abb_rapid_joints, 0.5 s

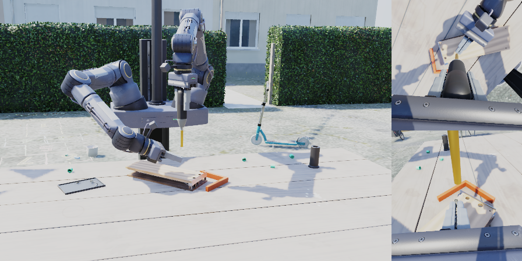R joints 30 82 38 72 7 46 66, 555 -12 96, 0 91 -40, 100 0 0, 2. L joints -40 56 -29 63 5 72 -43, 559 -1 299, 1 0 -100, -89 -46 0, 36. Torso joints 584. Base. Camera 1902 -309 538, -94 25 -23, 25 97 2
T_ROB_R: MoveAbsJ [30.4,82.3,38.4,71.6,6.8,46.1,66.1], vmax, fine, tool0;
T_ROB_R: g_MoveTo 1.7;
T_ROB_L: MoveAbsJ [-40.0,55.5,-28.7,63.2,4.7,71.9,-43.0], vmax, fine, tool0;
T_ROB_L: g_MoveTo 36.1;
Set_torso [584.4];
Set_base [0.0,0.0,0.0];

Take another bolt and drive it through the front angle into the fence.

T_ROB_R: MoveAbsJ [36.6,91.3,46.2,66.1,8.2,55.1,59.8], vmax, fine, tool0;
T_ROB_R: g_MoveTo 0.0;
T_ROB_L: MoveAbsJ [-40.8,54.9,-28.7,64.4,4.6,71.6,-42.4], vmax, fine, tool0;
T_ROB_L: g_MoveTo 19.6;
Set_torso [588.2];
Set_base [0.1,0.1,0.0];
